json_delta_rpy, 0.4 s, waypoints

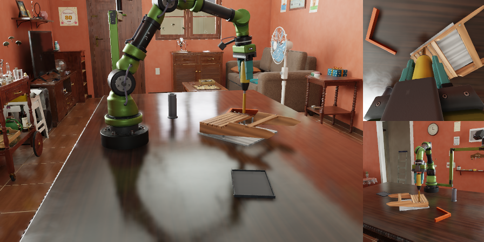R 483 125 209, 13 2 -99, 24 -97 2, 37. Camera 73 -1130 382, 11 96 -27, 99 -12 -2

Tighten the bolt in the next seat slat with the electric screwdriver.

{"arm": {"position": {"x": -2.5, "y": -2.3, "z": 0.0}, "rotation": {"roll": 0.2, "pitch": 0.0, "yaw": 0.0}, "grip": 0.29}}
